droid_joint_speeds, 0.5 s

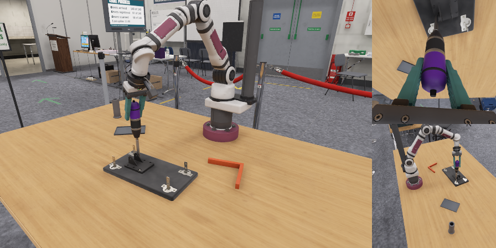R joints 3 32 89 -48 79 91, 415 -122 951, -10 -40 -91, 97 -25 0, 36. Camera 907 504 1232, -73 -57 -38, -62 79 0

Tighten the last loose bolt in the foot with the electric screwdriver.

[0.00, 0.01, 0.00, 0.00, 0.00, 0.00, 0.67]
